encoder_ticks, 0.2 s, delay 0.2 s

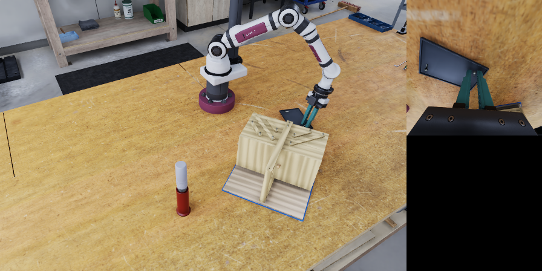R joints -44 52 89 -32 59 124, 335 247 17, 2 -27 -96, 100 8 0, 13. Camera 1007 -669 880, -64 38 -67, 50 86 1
1553,2645,3055,1687,2717,3463,13

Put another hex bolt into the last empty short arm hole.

1553,2646,3055,1687,2716,3464,0
